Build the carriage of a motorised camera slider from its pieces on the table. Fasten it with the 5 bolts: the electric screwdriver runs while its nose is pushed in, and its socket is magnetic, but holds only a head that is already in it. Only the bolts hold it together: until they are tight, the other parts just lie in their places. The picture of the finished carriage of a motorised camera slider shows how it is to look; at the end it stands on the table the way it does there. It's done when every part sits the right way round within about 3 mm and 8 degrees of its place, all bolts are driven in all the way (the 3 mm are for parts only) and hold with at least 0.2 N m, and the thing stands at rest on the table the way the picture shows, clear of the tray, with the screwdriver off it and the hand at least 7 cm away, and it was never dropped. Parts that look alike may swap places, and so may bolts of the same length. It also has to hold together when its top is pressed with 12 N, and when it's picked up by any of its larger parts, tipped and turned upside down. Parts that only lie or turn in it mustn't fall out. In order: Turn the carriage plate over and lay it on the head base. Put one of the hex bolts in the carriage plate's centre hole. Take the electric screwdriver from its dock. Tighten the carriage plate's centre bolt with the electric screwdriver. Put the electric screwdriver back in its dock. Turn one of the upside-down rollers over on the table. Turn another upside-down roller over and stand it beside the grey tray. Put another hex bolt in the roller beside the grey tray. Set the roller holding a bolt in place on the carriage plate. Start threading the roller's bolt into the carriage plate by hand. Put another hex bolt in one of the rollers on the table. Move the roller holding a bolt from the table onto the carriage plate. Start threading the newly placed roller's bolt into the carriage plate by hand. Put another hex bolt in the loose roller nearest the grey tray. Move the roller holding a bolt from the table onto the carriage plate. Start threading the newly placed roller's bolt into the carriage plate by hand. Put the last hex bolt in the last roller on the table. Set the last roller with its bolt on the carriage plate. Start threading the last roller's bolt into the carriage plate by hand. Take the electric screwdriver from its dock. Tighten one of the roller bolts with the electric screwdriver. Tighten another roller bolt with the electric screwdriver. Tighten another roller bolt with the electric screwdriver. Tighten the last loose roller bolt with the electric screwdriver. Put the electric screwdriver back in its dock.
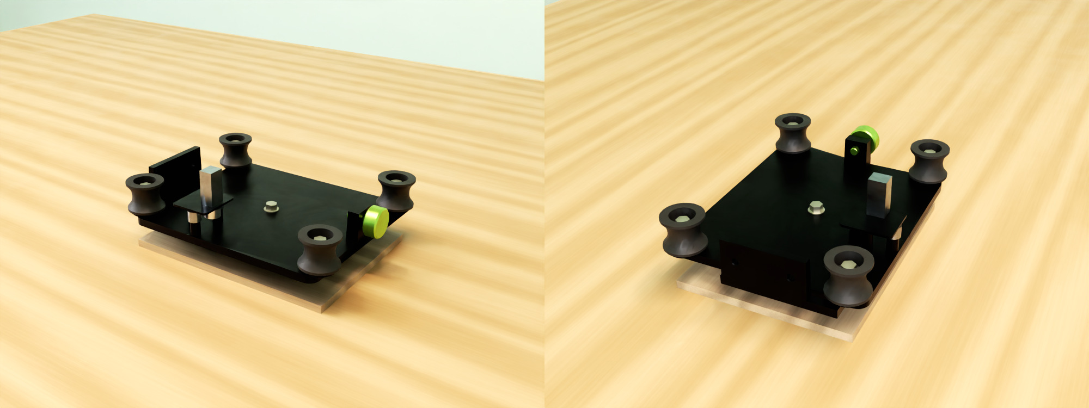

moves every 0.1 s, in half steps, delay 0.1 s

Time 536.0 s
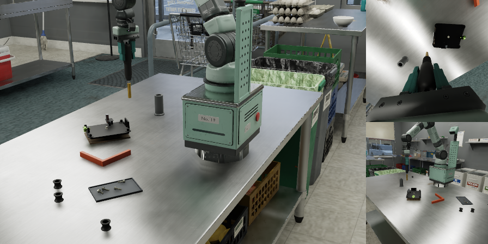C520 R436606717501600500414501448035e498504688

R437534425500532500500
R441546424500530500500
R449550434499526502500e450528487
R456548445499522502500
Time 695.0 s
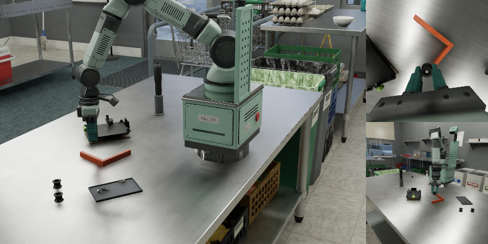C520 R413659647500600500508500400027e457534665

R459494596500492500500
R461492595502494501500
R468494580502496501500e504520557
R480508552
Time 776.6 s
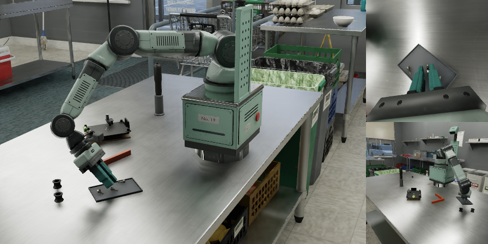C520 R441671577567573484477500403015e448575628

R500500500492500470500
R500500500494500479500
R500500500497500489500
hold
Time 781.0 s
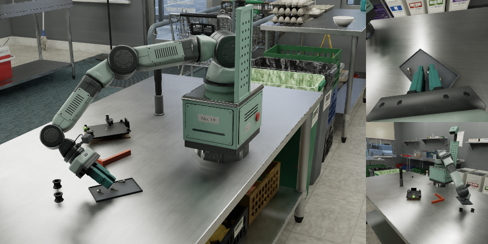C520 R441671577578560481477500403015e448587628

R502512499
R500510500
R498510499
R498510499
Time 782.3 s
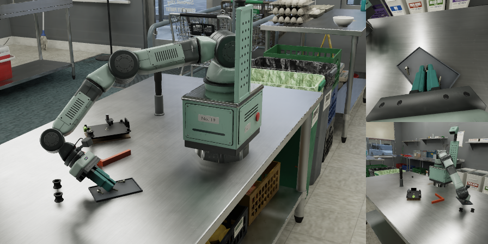C520 R442673576578560481477500403008e448590627

hold
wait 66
R501498498501500502500
R499482498
R497466489500500506500
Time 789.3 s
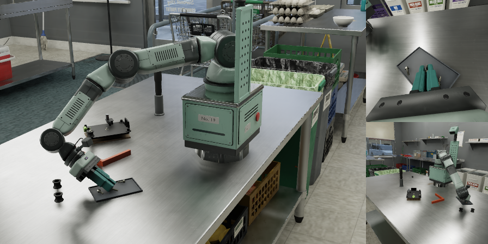C520 R442672576578560482477500403008e448588627

R491466466504496516500
R484474441507494527500
R481482430507492533500
R477486430507492538500
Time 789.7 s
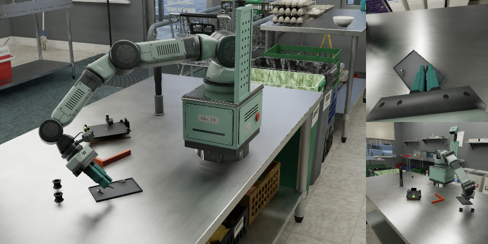C520 R439667566567573486480500402008e451580620

R477492439507490540500
R473492450507490540500
R469492464505490539500
R466492473505492539500
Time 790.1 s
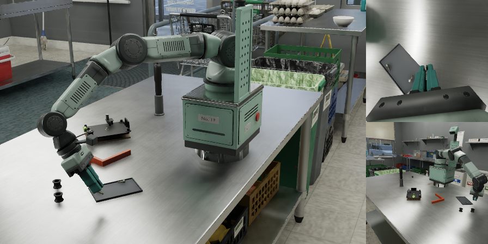C520 R433665556546589494487501401008e456572610

R464492481503492539500
R465492485503490539500
R462494488503490539500
R464494489503490539500
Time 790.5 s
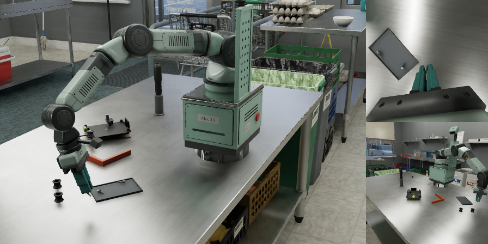C520 R426663552520598499494500400008e461564605

R462494493501492540500
R461492497500490542500e525458487
R458494508501490540500
R456496516501492538500
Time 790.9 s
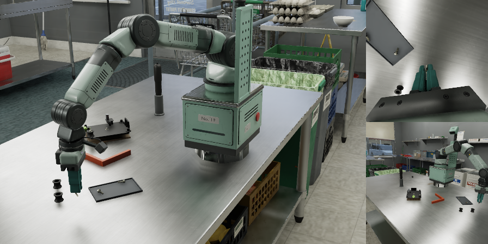C520 R418662552492600500500500400008e466556602

R452496527499492539500
R451496538499492539500
R451498546497490537500
R457502546498492533500
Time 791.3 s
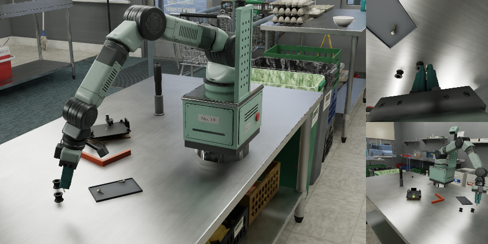C520 R408662559466594498506500400008e472549598

R471514535499494523500
R487522515498498512500
hold
R500506500
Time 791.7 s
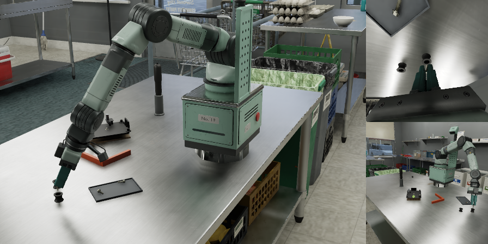C520 R404665564456590496509500400008e475550594

hold
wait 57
R500504500
R500510500
R500512500
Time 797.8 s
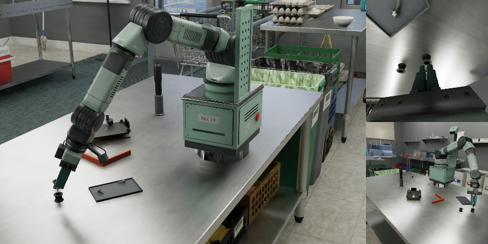C520 R404665564456590496509500400008e475551594

R501512498
R501510498
R502510501
R499510502
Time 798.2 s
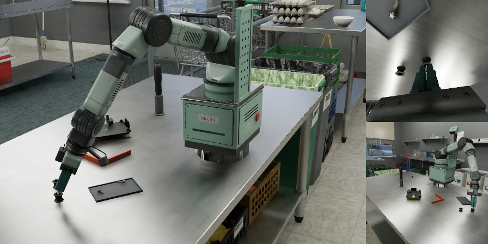C520 R404668563456590496509500400008e475553593

R500508500
hold
R500502500
hold
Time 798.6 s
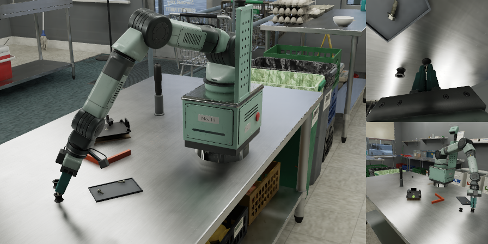C520 R404669563456590496509500400008e475554593

hold
hold
R501502498
hold
hold
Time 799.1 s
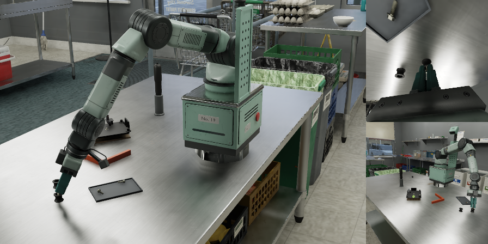C520 R404670563456590496509500400008e475554593

hold
R500500500
R500502500
hold
R500504500
hold
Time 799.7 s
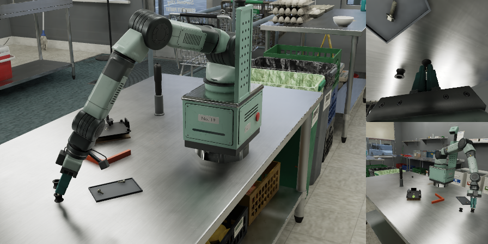C520 R404670563456590496509500400008e475554593

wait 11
R500500500500500500507
hold
hold
hold
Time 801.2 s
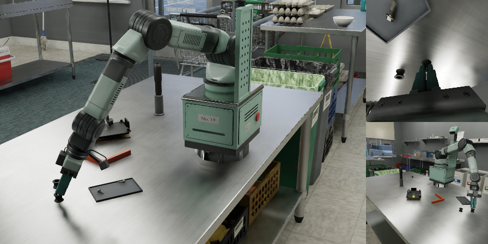C520 R404670563456590496509500400014e475555593

R500500500500500500525
R500498500502500494500
R498494499502500488500
R496492501502500480500
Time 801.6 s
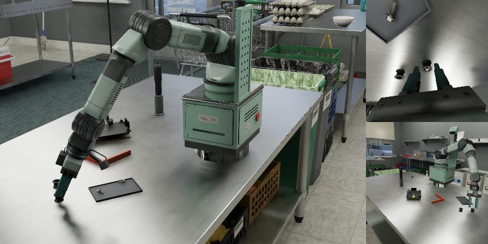C520 R404670563459591497509501400040e472554596

R496494499502500473500
R496498501503500468500
R496502499503500468500
R496504499503500468500
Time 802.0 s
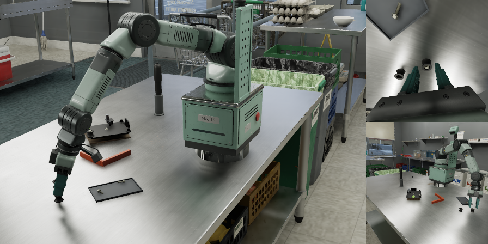C520 R403669563477597499509501400040e461559606

R496502499502500467500
R498502499502500473500
R498502499501500482500
R501502498501500490500
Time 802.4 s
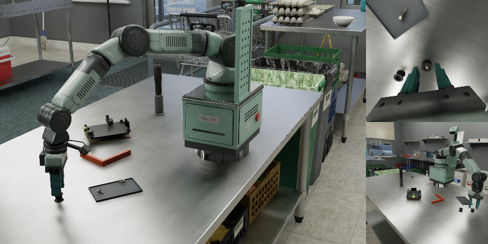C520 R403669563496600500509501400040e457569610

hold
hold
hold
hold
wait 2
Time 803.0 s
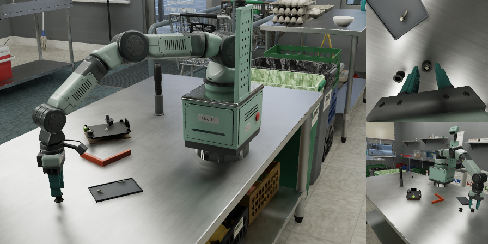C520 R403669563499600501509501400040e456571610

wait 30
R500508500
R500522500
R500530500
R500528500
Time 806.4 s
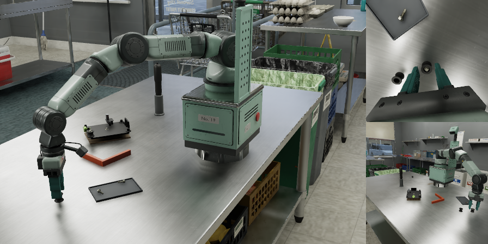C520 R403673563499600501509501400040e456574610

R500518500
hold
hold
R499500502501500498495
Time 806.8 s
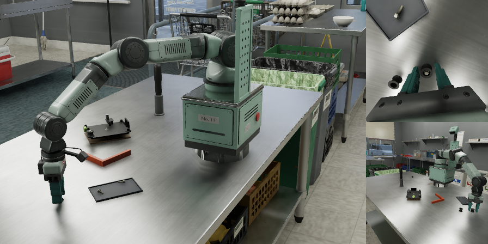C520 R403675563499600501509501400040e456576609

hold
R500500500
R501498498499500502495
hold
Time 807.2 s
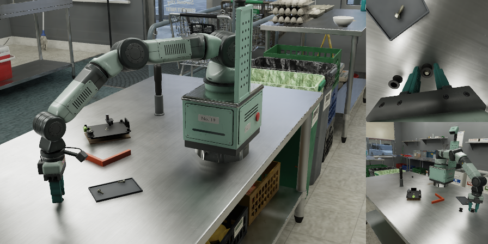C520 R403675563500600501509501400030e456576609

R500500500500500500495
hold
R500500500500500500495
hold
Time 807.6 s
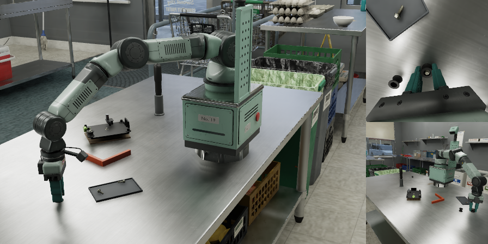C520 R403675563500600501509501400027e456576609

hold
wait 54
R500498500
R500482500
R498464506500498500500
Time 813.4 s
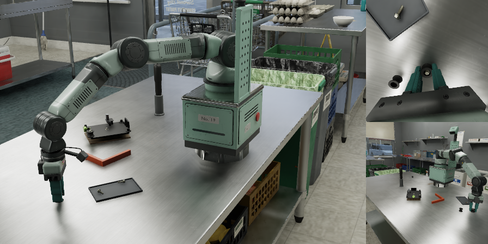C520 R403675563500600501509501400027e456575609

R493454529500490500500
R487456559501482498500
R480470586501474498500
R479484604500470500500
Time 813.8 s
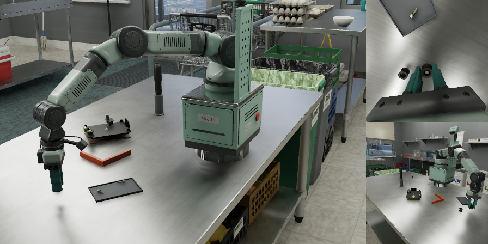C520 R401666571500600501517501402027e454564617

R484490610500468500500
R487490613500466500500
R494490611501466498500e484462587
R503492607501466498500
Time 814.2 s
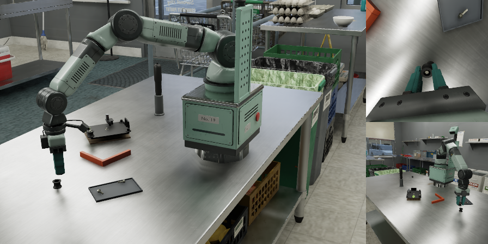C520 R398664594500600500540500408027e450555634

R513492610500464500500
R520492613500464500500
R528492609501464498500
R531490612501464498500
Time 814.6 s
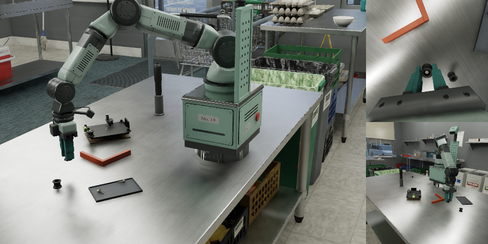C520 R401663616500600500561500421027e450546651

R534492610500464500500
R534492608500464500500
R538494612500462500500
R538492610501462498500
